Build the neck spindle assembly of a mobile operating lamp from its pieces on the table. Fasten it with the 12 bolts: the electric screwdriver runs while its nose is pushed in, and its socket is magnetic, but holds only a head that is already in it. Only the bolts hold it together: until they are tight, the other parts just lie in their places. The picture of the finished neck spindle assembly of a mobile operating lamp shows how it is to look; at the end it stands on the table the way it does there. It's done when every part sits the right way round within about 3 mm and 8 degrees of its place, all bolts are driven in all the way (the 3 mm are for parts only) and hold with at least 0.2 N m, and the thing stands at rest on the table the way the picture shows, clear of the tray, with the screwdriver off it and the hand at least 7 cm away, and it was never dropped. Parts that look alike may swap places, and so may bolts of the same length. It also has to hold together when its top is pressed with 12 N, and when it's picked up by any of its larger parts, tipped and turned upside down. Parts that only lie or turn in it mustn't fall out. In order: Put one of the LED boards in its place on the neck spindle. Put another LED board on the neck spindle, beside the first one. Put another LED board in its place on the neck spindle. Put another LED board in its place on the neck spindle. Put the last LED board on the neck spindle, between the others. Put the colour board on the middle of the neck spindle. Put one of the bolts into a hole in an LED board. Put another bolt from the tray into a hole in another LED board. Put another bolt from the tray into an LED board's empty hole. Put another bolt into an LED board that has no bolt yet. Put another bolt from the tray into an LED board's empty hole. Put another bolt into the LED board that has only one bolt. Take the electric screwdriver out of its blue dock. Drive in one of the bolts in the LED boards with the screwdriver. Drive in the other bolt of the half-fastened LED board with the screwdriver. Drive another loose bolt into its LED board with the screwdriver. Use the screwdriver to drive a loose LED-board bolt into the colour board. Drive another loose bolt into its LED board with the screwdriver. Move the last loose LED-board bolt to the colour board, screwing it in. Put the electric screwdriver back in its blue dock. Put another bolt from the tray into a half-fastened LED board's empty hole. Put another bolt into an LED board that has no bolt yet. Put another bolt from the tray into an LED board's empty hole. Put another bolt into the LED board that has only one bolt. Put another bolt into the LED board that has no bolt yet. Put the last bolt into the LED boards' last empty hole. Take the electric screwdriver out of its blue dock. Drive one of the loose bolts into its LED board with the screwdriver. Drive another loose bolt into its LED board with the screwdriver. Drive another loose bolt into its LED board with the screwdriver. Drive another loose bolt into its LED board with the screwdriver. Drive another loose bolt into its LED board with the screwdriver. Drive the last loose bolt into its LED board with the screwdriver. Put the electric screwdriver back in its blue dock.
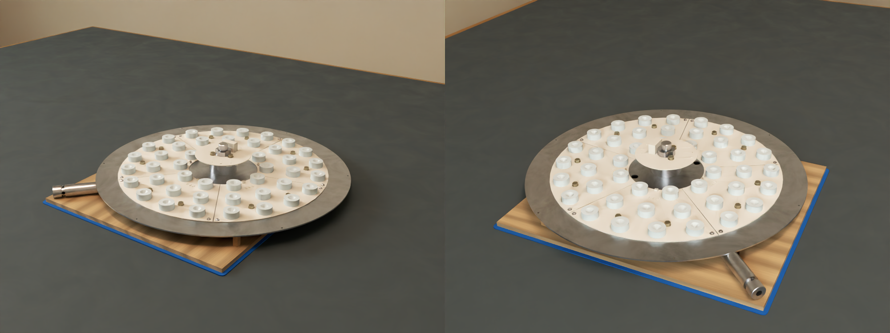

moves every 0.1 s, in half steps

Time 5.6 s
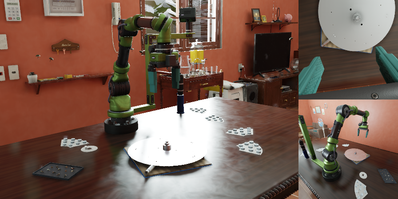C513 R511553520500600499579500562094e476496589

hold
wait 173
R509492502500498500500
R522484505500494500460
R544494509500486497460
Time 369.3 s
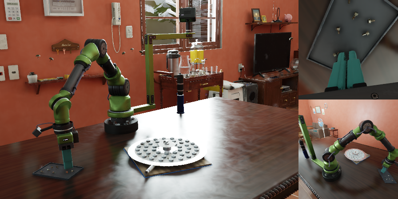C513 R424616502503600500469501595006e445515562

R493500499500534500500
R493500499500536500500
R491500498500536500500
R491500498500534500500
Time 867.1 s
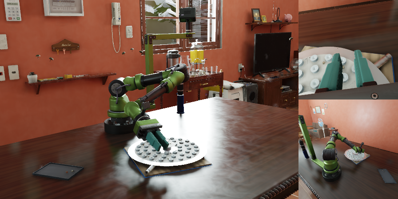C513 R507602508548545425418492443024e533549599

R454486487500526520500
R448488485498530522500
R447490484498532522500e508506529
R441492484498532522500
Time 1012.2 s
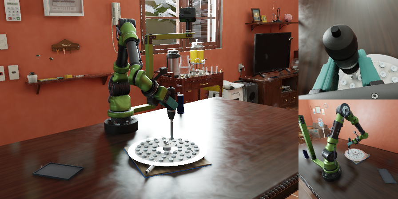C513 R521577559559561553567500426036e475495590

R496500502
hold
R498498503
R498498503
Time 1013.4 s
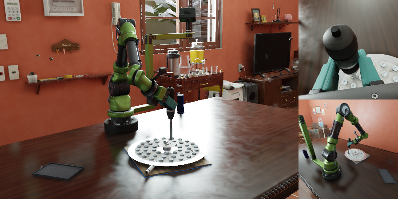C513 R520577560559561553567500426036e474495590

R500490497
hold
hold
hold
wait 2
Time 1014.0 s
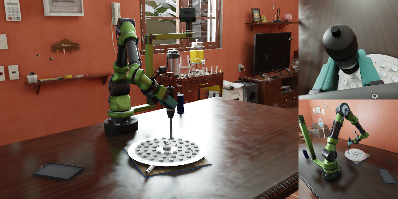C513 R520576559559561553567500426036e474495590

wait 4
R502496501
R503490500
R504486498
R508490496
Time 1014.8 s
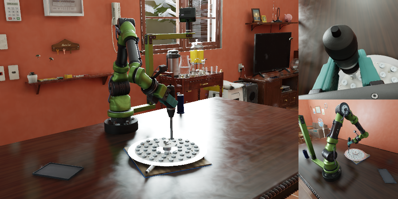C513 R520574559559561553567500426036e474495591

R512498497
R508502499
hold
hold
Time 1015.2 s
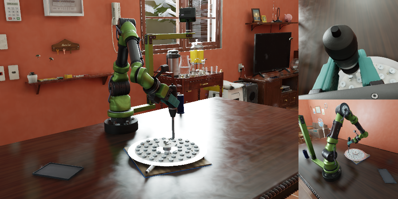C513 R522575559559561553567500426036e475495590

hold
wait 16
R499492502497498500500
R498482506494496501500
R494482513490492500500
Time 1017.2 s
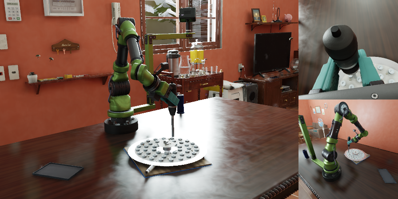C513 R522572560557563553569498428036e474494592

R491490524483486499500
R491498531476480499500
R488502534472476501500
R484504533472474501500
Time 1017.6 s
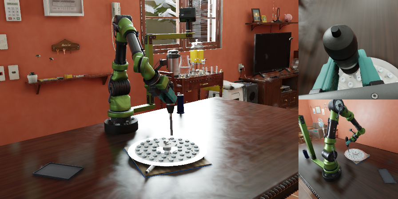C513 R519572567549573548579485441036e470491601

R482506532473474502500
R482508532475474503500
R482508532476472501500
R482508532476472501500
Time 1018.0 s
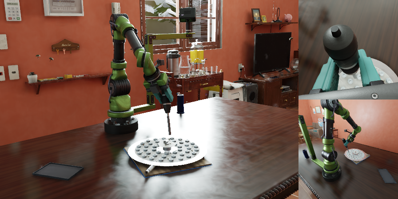C513 R516575574539582542590477462036e466489610

R481512531476470504500
R482514532478470505500
R482514532479470504500
R484514530482472504500
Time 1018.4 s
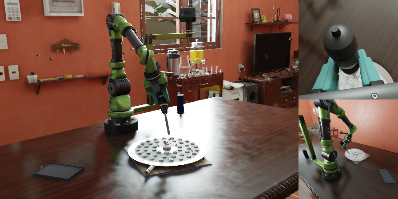C513 R512578581527590534596475488036e461488618

R483516525485474506500
R485516519489480504500
R493516512493486502500
R495512506496492502500
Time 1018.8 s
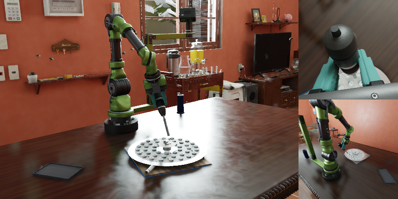C513 R509582584521593530597478502036e459488621

hold
R500498500
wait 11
R501500498
R500504497
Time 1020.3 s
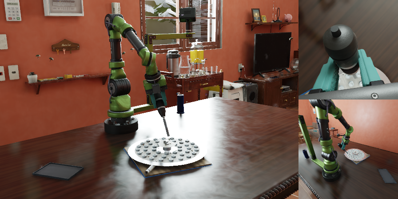C513 R509582585520593530598478503036e459488620

R500506497
R502504497
R502502497
R502502497
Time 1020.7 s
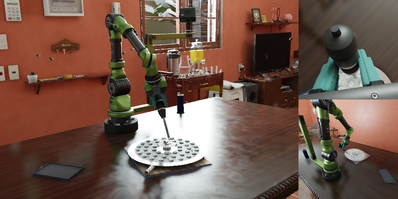C513 R510584584520593530598478503036e460488619

R500502497
R500502497
R500500497
R500498497
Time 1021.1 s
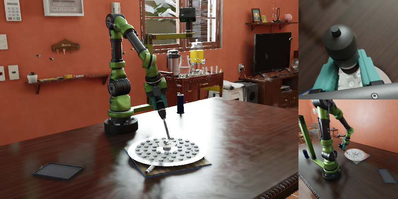C513 R510585583520593530598478503036e460488618

R500500497
hold
R500500497
R501500498
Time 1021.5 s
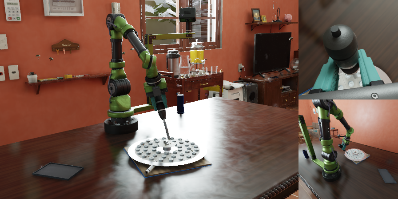C513 R510585583520593530598478503036e461488618

R501500498
hold
hold
hold
hold
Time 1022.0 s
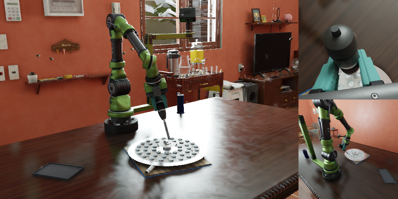C513 R510585583520593530598478503036e461488618

hold
hold
hold
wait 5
R499500502
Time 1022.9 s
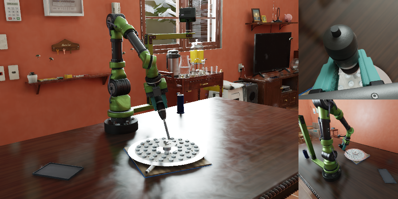C513 R510585583520593530598478503036e461488618

R499498502
R499496502
R500494503500500500500
R499494504
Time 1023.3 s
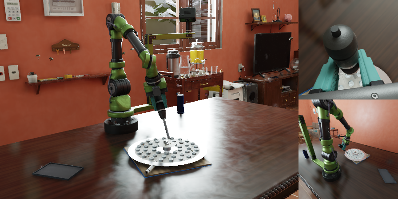C513 R510585583520593530598478503036e460488619

R498494503
R499494502
R499492502
R499490504
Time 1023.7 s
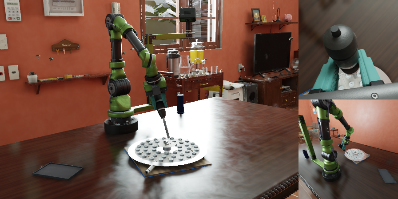C513 R509584584520593530598478504036e460488620

R498490506
R498490506
R498490506
R498490506
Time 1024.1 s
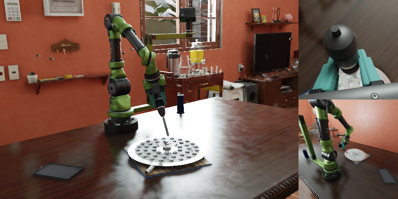C513 R509582585520593530598478503036e458488621

R499492504
hold
hold
hold
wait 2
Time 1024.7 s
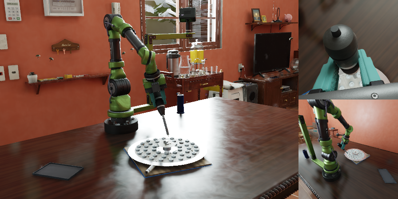C513 R509581586520593530598478504036e457488622

hold
hold
hold
hold
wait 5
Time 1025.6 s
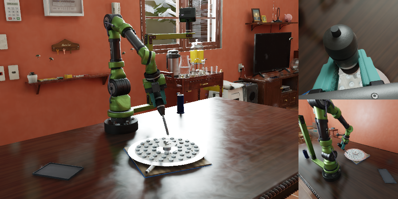C513 R509581586520593530598478504036e457488622

hold
R501494498501502498500
R503486492504508498500
R507482485508514499500
